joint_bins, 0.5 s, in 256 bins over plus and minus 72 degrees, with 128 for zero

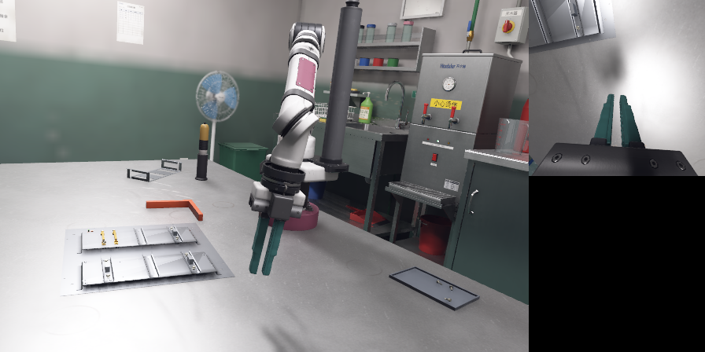R joints -50 48 80 -25 59 -26, 340 356 80, 12 -5 -99, -91 40 -13, 10. Camera 711 862 376, -57 -79 -22, -82 56 10

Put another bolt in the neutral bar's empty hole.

107 128 128 132 129 76 33
